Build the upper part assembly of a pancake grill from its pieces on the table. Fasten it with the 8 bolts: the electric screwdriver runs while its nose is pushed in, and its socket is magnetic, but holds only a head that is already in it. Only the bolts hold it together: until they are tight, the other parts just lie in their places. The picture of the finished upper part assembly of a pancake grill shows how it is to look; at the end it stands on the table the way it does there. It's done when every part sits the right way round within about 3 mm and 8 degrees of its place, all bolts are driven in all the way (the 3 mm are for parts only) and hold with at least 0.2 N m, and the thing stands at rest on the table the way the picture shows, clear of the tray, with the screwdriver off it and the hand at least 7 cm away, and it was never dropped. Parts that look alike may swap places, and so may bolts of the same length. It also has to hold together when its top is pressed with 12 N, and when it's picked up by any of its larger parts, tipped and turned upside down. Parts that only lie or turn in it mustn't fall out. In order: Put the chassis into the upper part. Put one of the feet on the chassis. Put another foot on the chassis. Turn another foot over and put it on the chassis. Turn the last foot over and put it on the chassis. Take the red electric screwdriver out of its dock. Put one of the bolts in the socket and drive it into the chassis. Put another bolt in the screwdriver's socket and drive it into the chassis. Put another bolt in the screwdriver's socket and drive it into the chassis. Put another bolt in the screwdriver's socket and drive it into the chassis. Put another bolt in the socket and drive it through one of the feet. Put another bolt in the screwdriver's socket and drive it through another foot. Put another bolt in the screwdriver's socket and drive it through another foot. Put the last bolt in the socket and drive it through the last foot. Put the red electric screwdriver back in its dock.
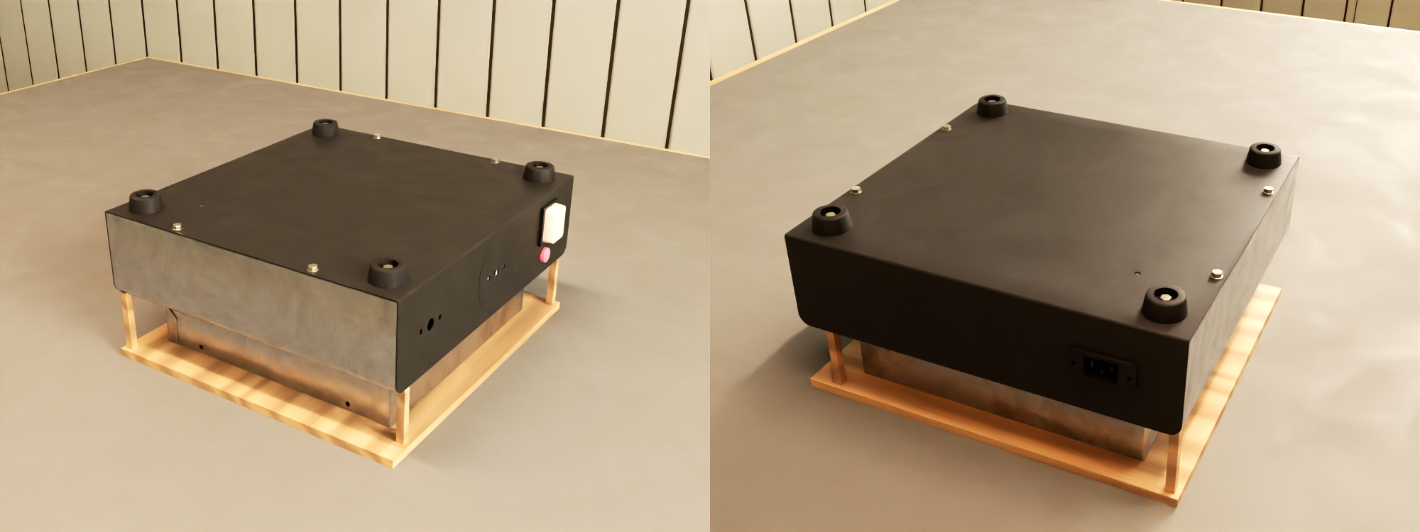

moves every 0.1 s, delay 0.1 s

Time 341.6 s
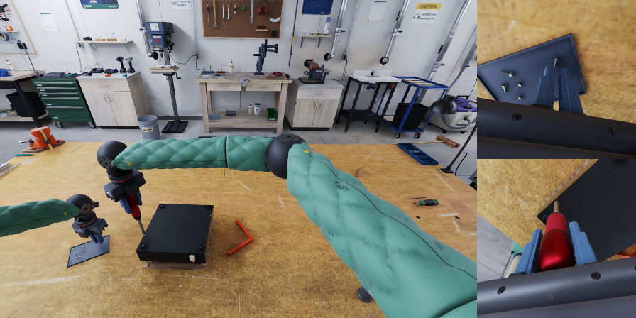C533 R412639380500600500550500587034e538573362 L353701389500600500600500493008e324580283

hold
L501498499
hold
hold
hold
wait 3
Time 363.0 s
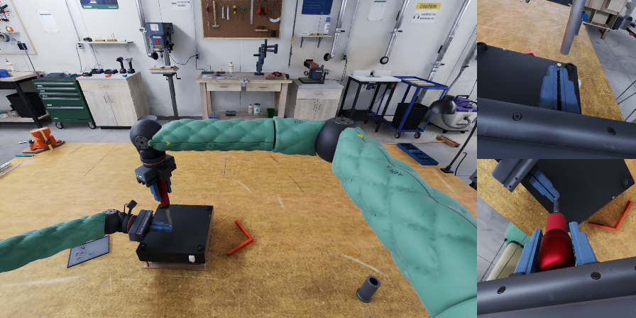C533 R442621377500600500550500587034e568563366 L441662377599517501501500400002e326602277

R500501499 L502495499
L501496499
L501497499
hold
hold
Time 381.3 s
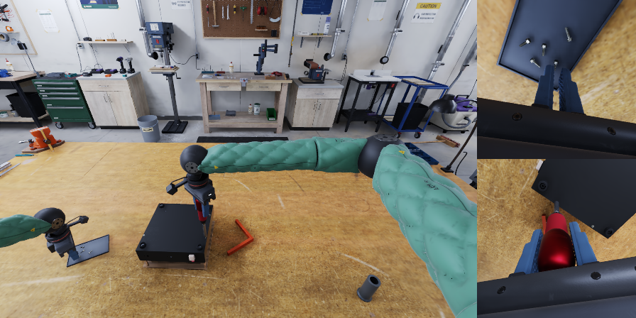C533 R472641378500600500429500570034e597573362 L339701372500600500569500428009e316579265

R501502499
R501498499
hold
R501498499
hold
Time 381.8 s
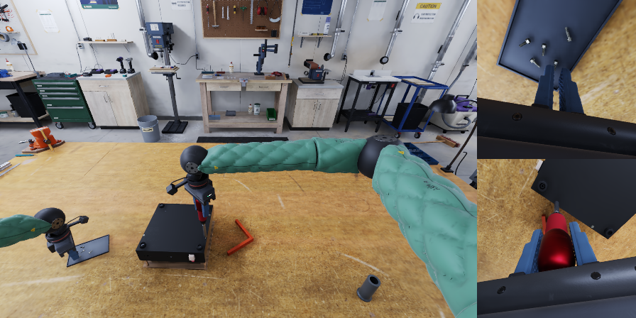C533 R472641378500600500429500570034e597573362 L339701372500600500569500428009e316579265

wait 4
R501499499
R501501499
R501502499
R501503499
R501503499
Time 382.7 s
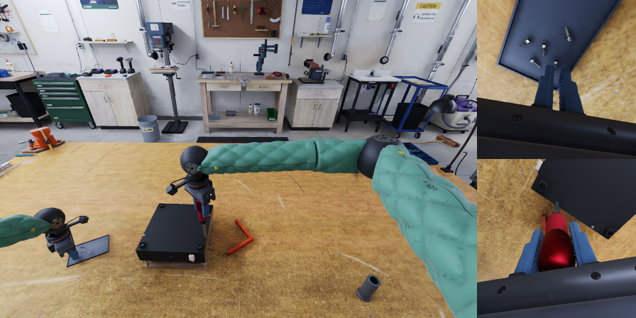C533 R472641378500600500429500570034e597573362 L339701372500600500569500428009e316579265

R501503499
hold
hold
R501502498
hold
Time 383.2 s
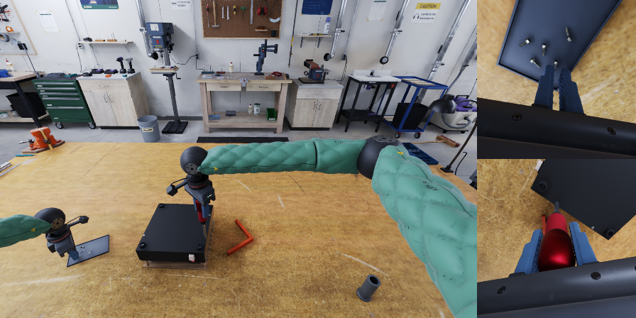C533 R472642378500600500429500570034e597574362 L339701372500600500569500428009e316579265

hold
R502502499
hold
hold
R501502499
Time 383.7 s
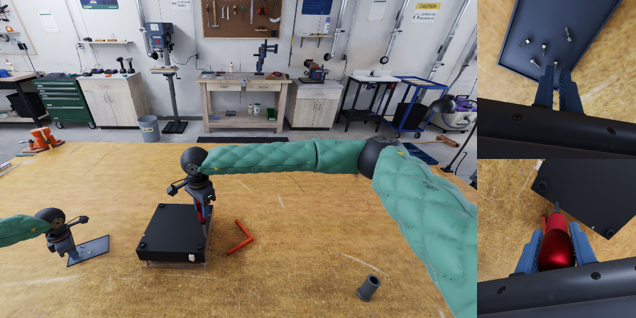C533 R472642378500600500429500570034e597574362 L339701372500600500569500428009e316579265

hold
hold
hold
R501503499
hold
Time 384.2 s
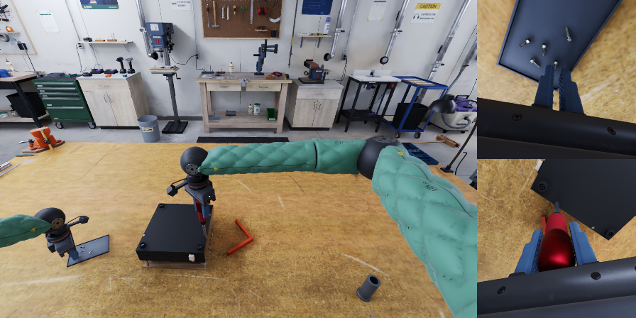C533 R472642378500600500429500570034e597574362 L339701372500600500569500428009e316579265

hold
hold
hold
R502502499
hold
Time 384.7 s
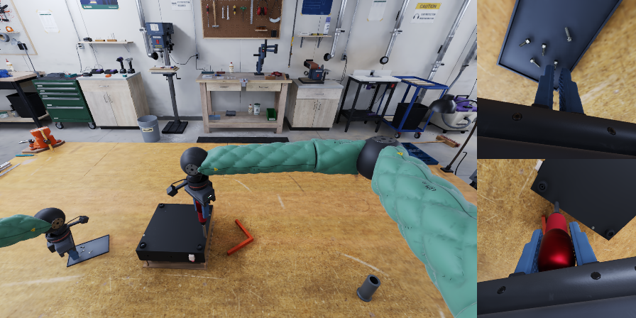C533 R472642378500600500429500570034e597574362 L339701372500600500569500428009e316579265

hold
R501502498
hold
hold
hold
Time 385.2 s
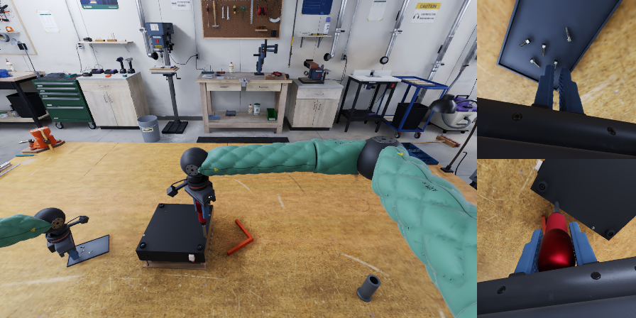C533 R472642378500600500429500570034e597574362 L339701372500600500569500428009e316579265

hold
R501502499
hold
R501503499
hold
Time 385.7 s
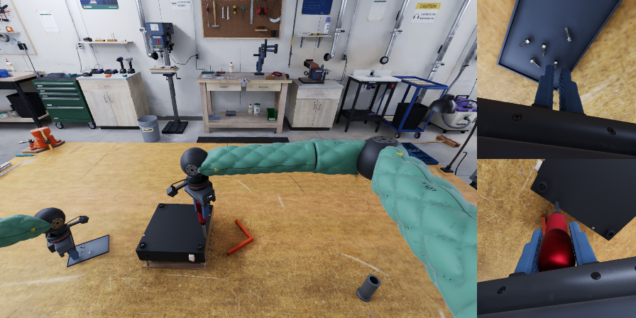C533 R472643378500600500429500570034e597574362 L339701372500600500569500428009e316579265

hold
hold
hold
hold
hold
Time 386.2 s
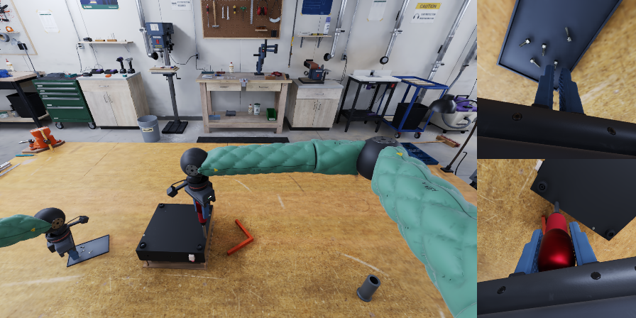C533 R472643378500600500429500570034e597574362 L339701372500600500569500428009e316579265

hold
hold
R501503498
hold
R501502499
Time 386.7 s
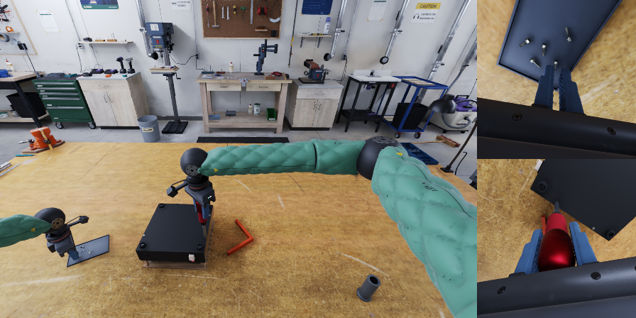C533 R472643378500600500429500570034e597574362 L339701372500600500569500428009e316579265

hold
hold
hold
hold
hold
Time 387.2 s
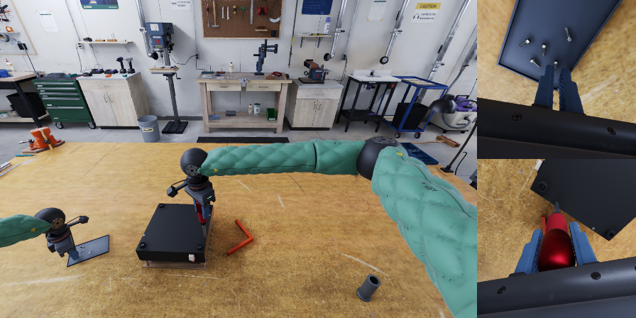C533 R472643378500600500429500570034e597574362 L339701372500600500569500428009e316579265

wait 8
L501499499500501500500
R501498499 L499501499500505500500
R501494499 L498504499500508501500
R501491499 L498504499500508501500
R501489498 L499503499500505500500
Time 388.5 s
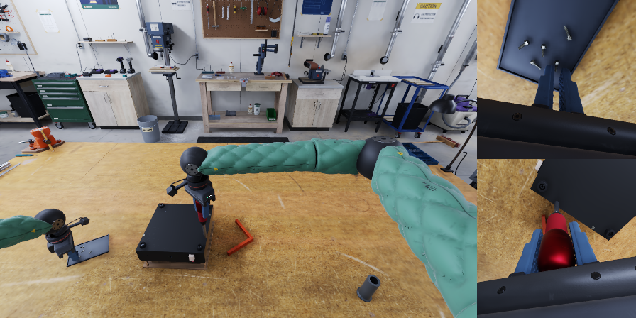C533 R472642378500600500429500570034e597574362 L338703372499600500563500422009e316579266

R501485498 L500503499
R502488498 L501503499
R502492499
hold
hold
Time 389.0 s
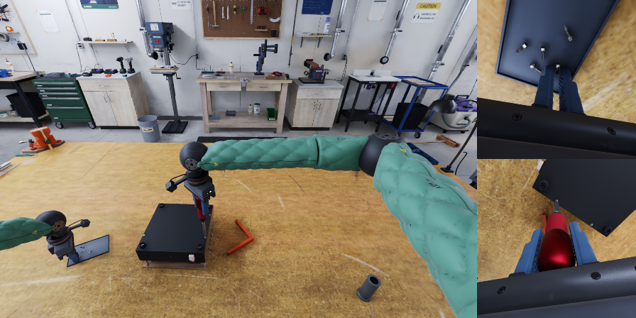C533 R472637378500600500429500570034e597571362 L338705372500600500561500420009e317580266

L501499499500501501491
hold
hold
hold
hold
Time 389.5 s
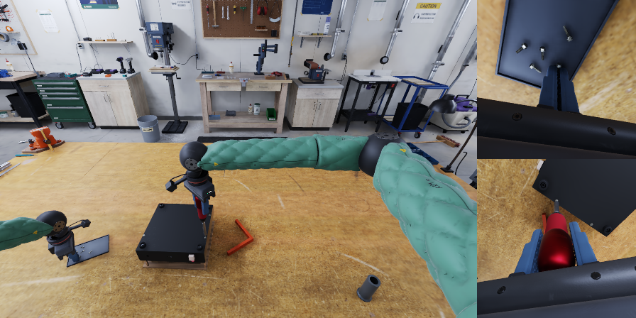C533 R472638378500600500429500570034e597571362 L338705372499600500560501420002e317580266

hold
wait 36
R501496499 L501496499
R501492499 L501490499
R500487499500501500500 L502481499501500498500
R497481501500502500500 L506471500501503493500
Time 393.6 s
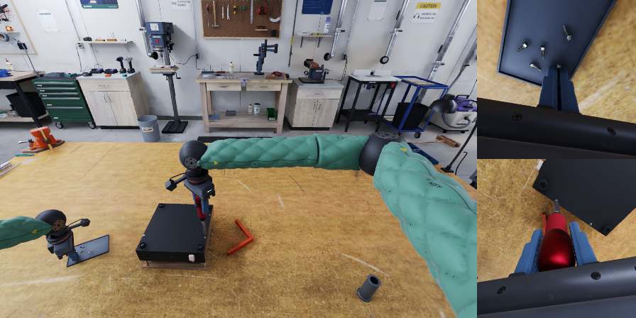C533 R472636378500600500429500571034e597571362 L338702371499600500560500420002e317580266

R493478504500503500500 L513465502500505489500
R488476508500504500500 L527463505500506486500
R484478510500504500500 L538464509501507483500
R481479512501505500500 L546469511502510478500
R480480514501505501500 L552473513503511474500
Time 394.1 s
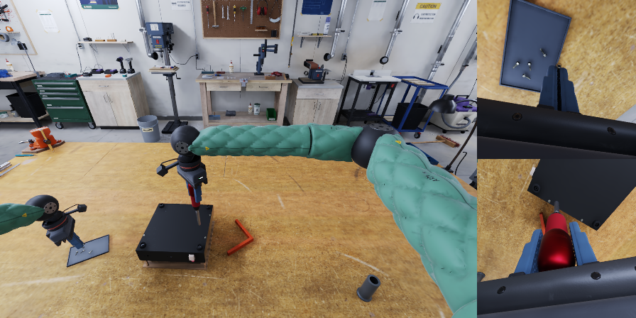C533 R466626382501600500434501575034e592566364 L350685375524597501550489414002e315576262

R479481513500505501500 L554478513504510475500e507510520
R479482513500505500500 L555480514505509477500
R479483513501504500500 L556482514506508479500
R479484514501504500500 L555484513505507480500
R478484515501506500500 L556483514506506480500
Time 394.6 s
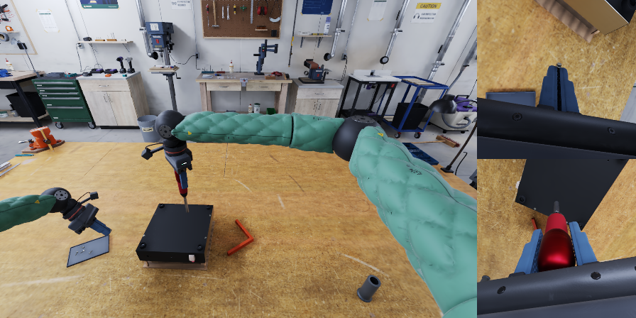C533 R454618390500600500441500581034e580562365 L379675383561579501527480406002e317580267

R478487514500506501500 L553483514506506481500e513520526
R479493513500505501500 L553483513507506480500
R484500511501504500500 L554482514508505479500
R491507506501503500500 L553483513508505478500
R497510502 L554483512509505477500
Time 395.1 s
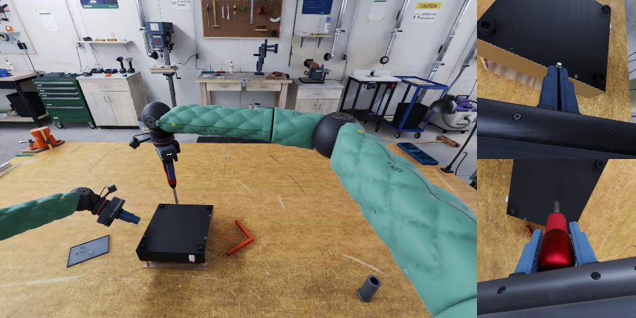C533 R443615397501600501449500586034e567559366 L408667391586551501509486401002e322589277

R500509499500501501500 L552484511509503479500e520533524
R501506498 L553486510508502482500
L550489508506501486500
L543494504504501490500
L532498500503500494500
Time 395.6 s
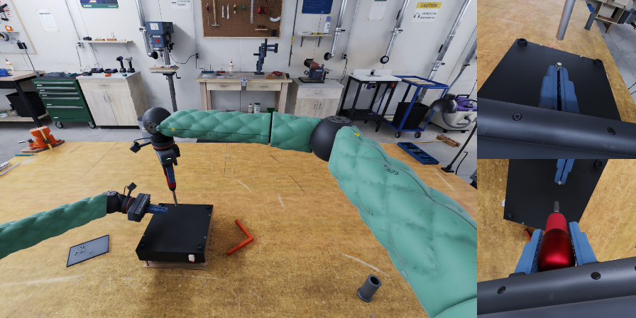C533 R442619397500600500450499586034e566562365 L434660396598521501501498400002e331604286

L520499499502500497500
L509499498
hold
hold
hold
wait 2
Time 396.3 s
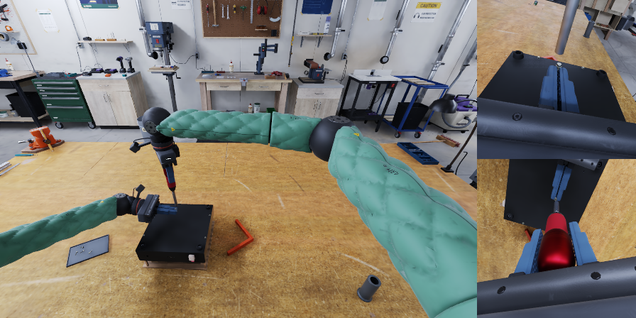C533 R442619397500600500450499586034e566562366 L441661397599517501501500400002e334609289

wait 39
R501498499
R500500498 L502496500
R499502498500500499500 L503495501
L502495500
L501497499
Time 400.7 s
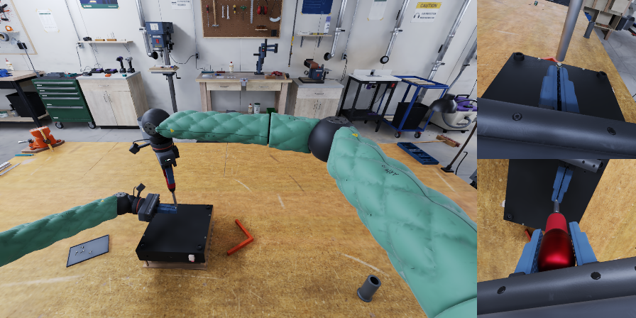C533 R441620397501600500450500586034e565562366 L442660397599517501501500400002e334609289

hold
hold
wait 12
L501497499
L502495500
L502494500
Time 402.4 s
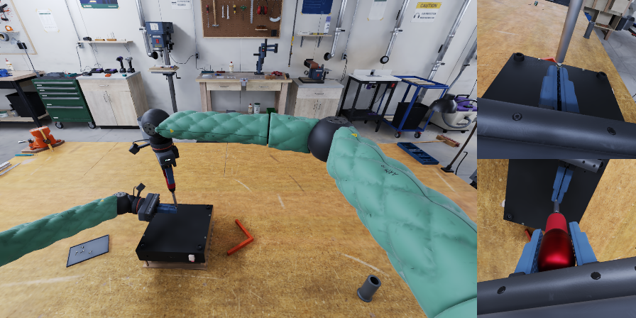C533 R441620397501600500450500586034e565562366 L442659397599517501501500400002e334608289

hold
hold
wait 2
L502497499
hold
L501497499
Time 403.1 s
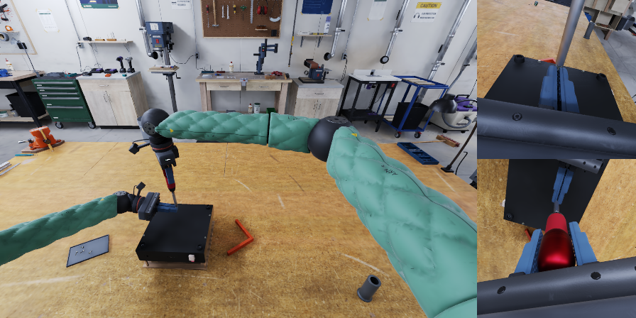C533 R442620397501600501450500586034e565562366 L442658398599517501501500400002e334608289

hold
hold
L501497499
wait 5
R501499498500501500500
R501499498500508500500
R501499499500516500500
R501499499500519501500
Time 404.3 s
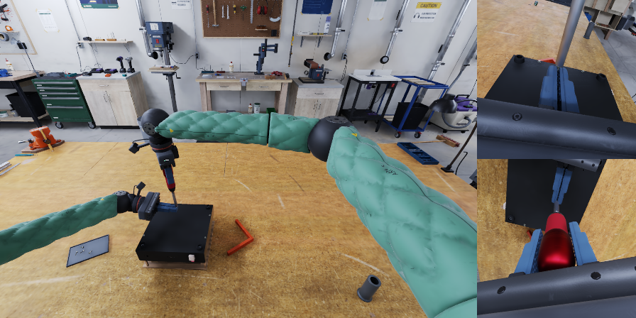C533 R441620397501600501457500590034e565562366 L442658398599517501501500400002e334608289

R501499499500520501500
R501499499500521500500
R501498498500521500500
R501498498500521500500
R501498498500521500500 L501497499
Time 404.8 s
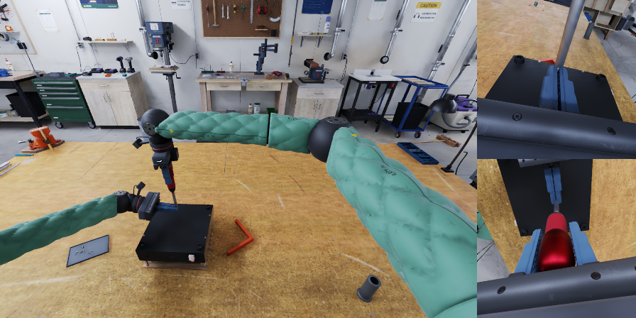C533 R441620397501600501494500600034e565562366 L442658398599517501501500400001e334608289

R501498499500521500500
R501498499500520501500 L501497499
R501498499500520501500
R501498499500521500500
R501498499500521500500
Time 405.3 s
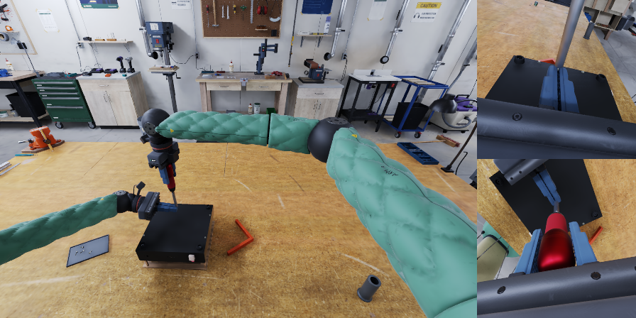C533 R441620397501600500532500595034e565563366 L442658398599517501501500400001e334608289

R501498499500521500500 L501497499
R501498498500520501500
R501498498500520501500
R501499498500513500500
hold
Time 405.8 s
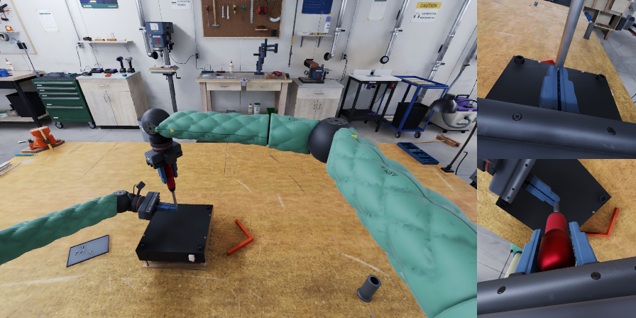C533 R441620398501600500564500577034e565563366 L442658398599517501501500400001e334608289

L501497499
hold
hold
hold
hold
hold
L501498499
hold
L501497499
L501497499
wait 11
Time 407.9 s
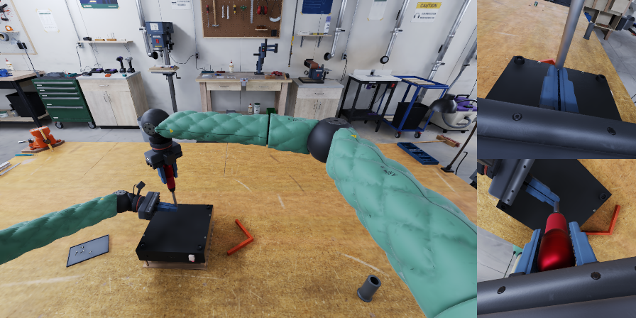C533 R441620397501600500565499576034e564563366 L442658398599517501501500400000e334608289

hold
L501497499
hold
hold
hold
hold
hold
hold
L501497499
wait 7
L501498499500500500514
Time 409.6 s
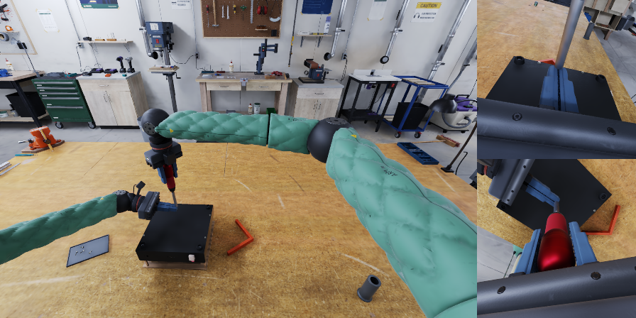C533 R441620397501600500565499576034e564563366 L442657398599517501501500400000e334608289

L501498499500500500511
hold
hold
R501496499
R502493499 L495498499
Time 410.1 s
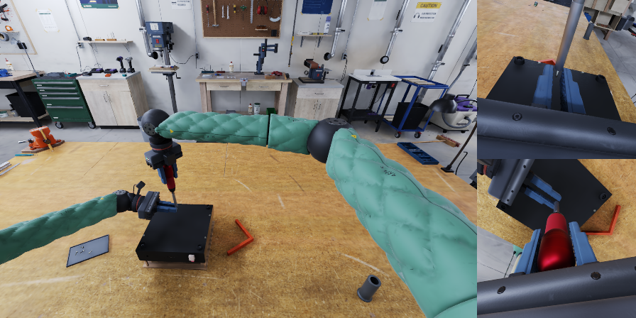C533 R441621397501600500565499576034e564563366 L442657398599517501501500400012e334608289

R502490499 L487497498500500501500
R501488499 L476497497499500504500
R500487499 L467499496499500508500
R495488500500501501500 L457504495499499511500
R488491503 L453508494499499514500
